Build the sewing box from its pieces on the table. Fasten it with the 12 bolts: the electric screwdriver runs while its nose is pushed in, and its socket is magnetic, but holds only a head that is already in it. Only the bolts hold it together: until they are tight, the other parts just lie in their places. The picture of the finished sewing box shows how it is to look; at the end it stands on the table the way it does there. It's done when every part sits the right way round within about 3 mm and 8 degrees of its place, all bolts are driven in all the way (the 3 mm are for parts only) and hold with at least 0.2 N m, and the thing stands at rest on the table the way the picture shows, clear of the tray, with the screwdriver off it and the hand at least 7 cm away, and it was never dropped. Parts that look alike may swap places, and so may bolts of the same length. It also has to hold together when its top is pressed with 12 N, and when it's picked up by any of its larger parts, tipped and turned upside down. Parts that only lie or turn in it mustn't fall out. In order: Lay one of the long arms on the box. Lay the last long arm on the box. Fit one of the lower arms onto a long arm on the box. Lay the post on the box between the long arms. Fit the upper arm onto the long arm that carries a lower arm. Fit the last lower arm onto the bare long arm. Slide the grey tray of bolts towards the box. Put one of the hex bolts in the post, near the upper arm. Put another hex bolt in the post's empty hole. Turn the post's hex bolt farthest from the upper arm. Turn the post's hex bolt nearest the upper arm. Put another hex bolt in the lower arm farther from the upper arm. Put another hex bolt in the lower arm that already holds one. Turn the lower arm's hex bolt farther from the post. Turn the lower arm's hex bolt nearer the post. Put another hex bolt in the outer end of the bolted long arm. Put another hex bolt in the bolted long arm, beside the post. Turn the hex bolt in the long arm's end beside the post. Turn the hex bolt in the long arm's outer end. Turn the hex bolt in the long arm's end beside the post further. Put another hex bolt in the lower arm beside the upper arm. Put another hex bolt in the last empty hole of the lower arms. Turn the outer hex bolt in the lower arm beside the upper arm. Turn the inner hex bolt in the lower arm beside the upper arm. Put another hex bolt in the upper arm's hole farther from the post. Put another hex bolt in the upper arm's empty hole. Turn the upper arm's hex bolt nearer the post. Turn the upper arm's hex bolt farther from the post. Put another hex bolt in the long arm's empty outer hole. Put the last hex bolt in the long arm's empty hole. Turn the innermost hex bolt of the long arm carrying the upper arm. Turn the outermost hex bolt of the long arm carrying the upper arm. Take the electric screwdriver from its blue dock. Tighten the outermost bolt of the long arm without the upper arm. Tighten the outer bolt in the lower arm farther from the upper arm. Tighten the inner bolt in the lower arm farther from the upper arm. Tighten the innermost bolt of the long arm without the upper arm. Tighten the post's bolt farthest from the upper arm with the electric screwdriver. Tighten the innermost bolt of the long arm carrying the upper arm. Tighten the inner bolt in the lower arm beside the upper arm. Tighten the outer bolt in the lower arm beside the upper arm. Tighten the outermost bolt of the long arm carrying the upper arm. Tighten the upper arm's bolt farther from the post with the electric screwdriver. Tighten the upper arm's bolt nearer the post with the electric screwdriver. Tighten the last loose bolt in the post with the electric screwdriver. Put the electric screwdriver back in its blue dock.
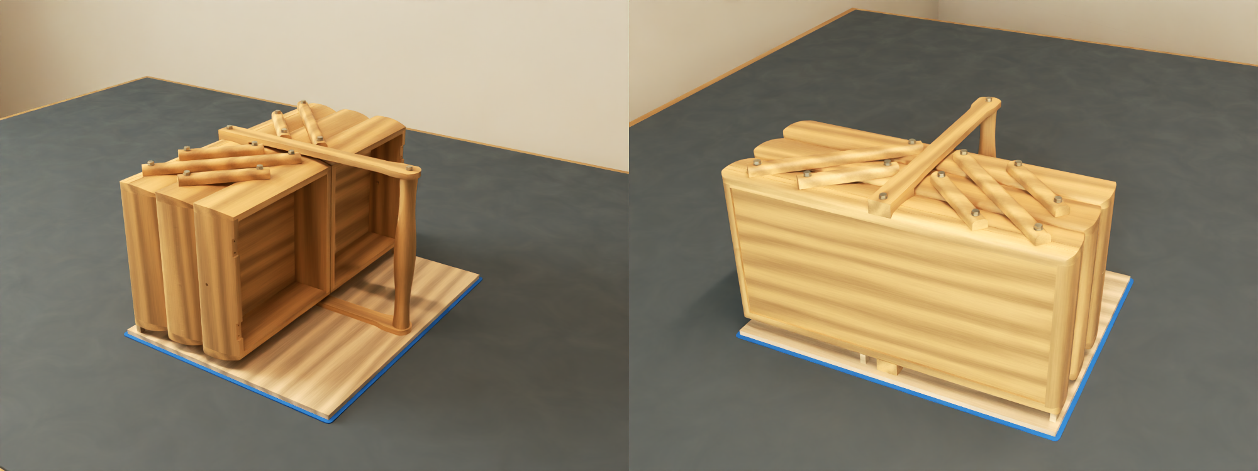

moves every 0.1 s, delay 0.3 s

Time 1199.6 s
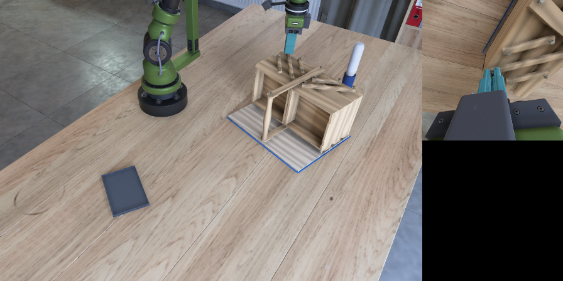C544 R563647509500600500476500403006e489567504

R500501500500553500500
R500501500500553500500
R500501499500553499500
R499501499500553499500
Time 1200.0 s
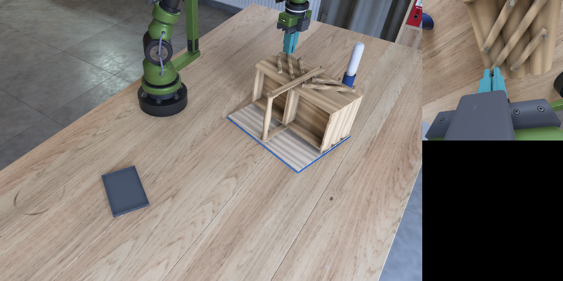C544 R563647509499600500415500447006e489567506

R499501499500552500500
R500501500500552500500e500500500
R500501500500553500500
R500501500500553500500
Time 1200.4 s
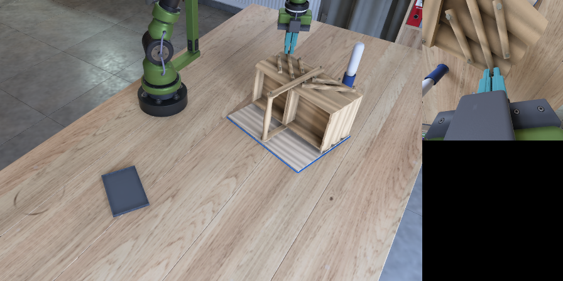C544 R563647509500600500403500523006e488567508

R500501500500553500500e500500498
R499501500500550500515
R499501500501533500514
hold
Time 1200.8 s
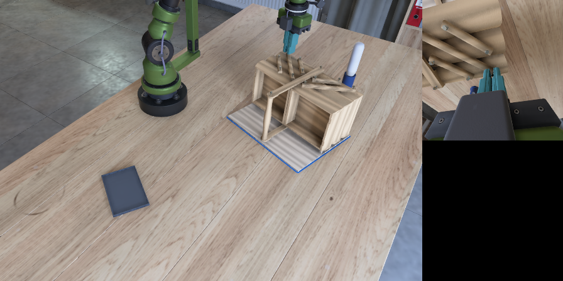C544 R563647509501600500447500584006e488567509

R499501500500502501500
hold
R500500500500500500500
R500499500500497500500
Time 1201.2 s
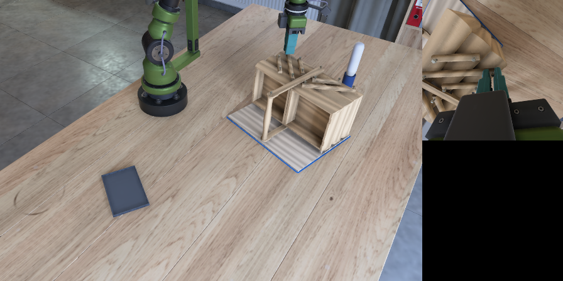C544 R563647509501600500493500600017e488567508

R501499500500480500500
R501499500500461500500
R500499500500450500500
R500499500500447500500
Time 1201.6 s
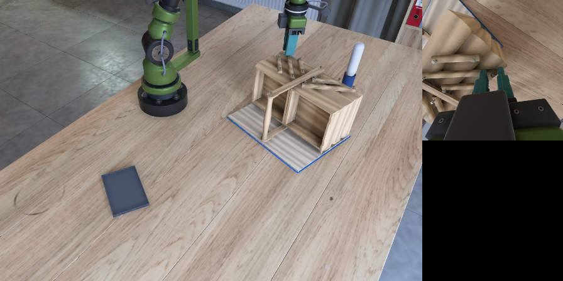C544 R563647509500600500491500600020e488567508

R500500500500447500500
R500500500500448500500
R500500500500448500500
R500500500500447500500
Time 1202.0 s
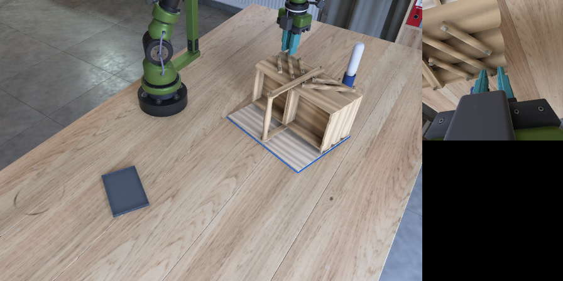C544 R563647509500600500432500573020e488567506

R500500500500447500500
R500500500500447500500
R500500500500447500500
R500500500500447500500
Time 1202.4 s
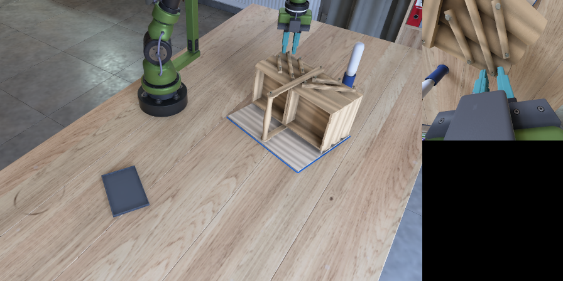C544 R563647509500600500400500505020e489567504

R500500500500448500500
R500500500499448500500
R500500500499447500500
R500501499500447501500
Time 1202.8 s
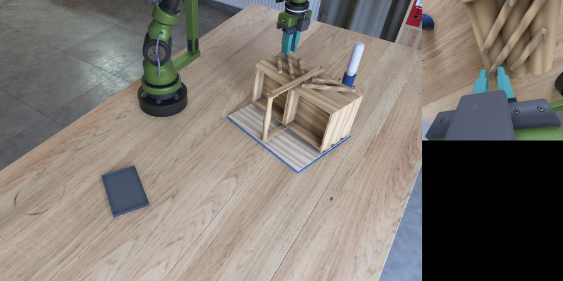C544 R563647509500600500426500433020e489567502

R500500500500448501500
R500500500500448500500
R500499500500447500500
R499500500500447500500
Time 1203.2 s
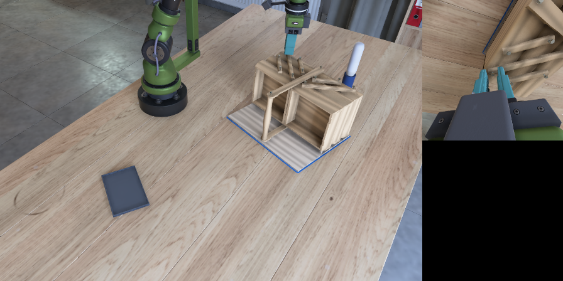C544 R563647509500600500494500400020e489567500

R500500500500447500500
R500500500500447500500
R500500500500448500500
R500500500499448500500
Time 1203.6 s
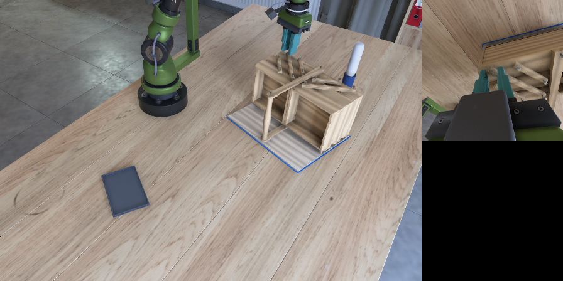C544 R563647509500600500566500425020e489567498

R500500500499447500500
R500500500500447500500
R500501500500447500500
R500501500500450500500
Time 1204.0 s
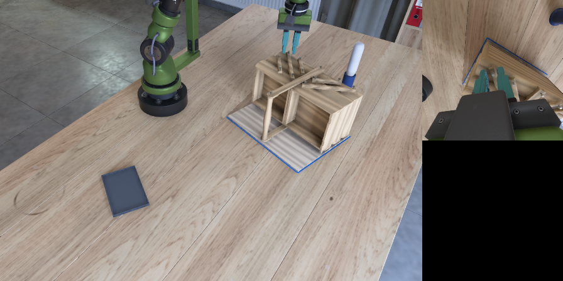C544 R563647508500600500600500492020e489567496

R500500501500467500500
R500500500500487500500
hold
hold
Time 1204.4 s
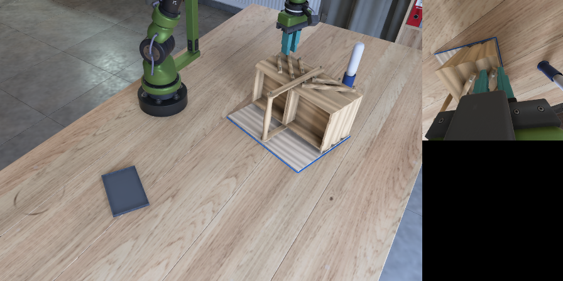C544 R563647509500600500577500564020e489567494

hold
hold
hold
hold
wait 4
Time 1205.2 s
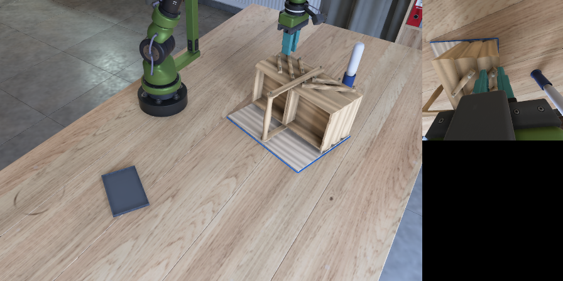C544 R563647509500600500569500572020e489567494

hold
hold
hold
hold
hold
hold
R500500500500500500480
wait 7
R501500500500512500500
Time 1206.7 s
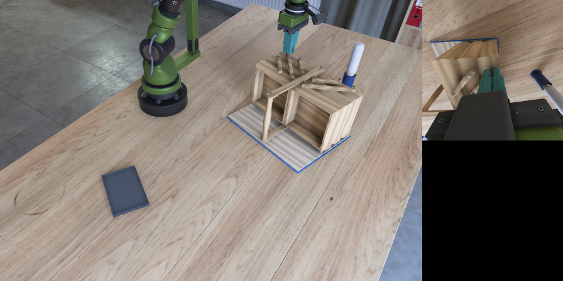C544 R563647509500600500569500572006e489567494

R501500500500534500500
R501501500500549500500
R501501500500554499500
R500501500500555499500
R500501500500555500500
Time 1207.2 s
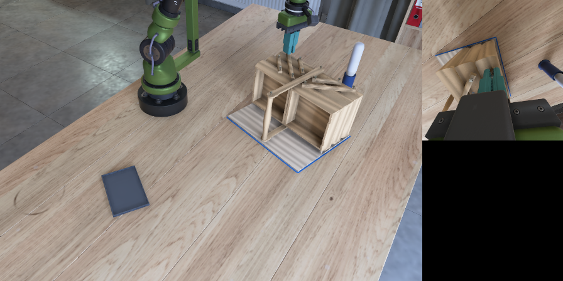C544 R563647509500600500589500546006e490567494

R500501500500555500500
R500501500500555500500
R500501500501555500500
R500501500501556500500
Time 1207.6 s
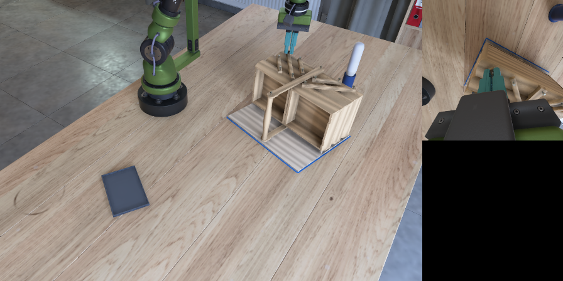C544 R563647509500600499595500468006e489567497

R500500500500556500500
R499500500500555500500
R499500500500555500500
R499499500500555500500
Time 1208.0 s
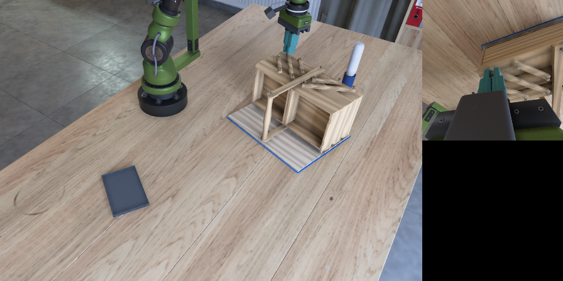C544 R563647509500600500541500409006e489567499

R500499501500555500500
R500498501501555500500
R500498501501555500500
R500498501501555500500
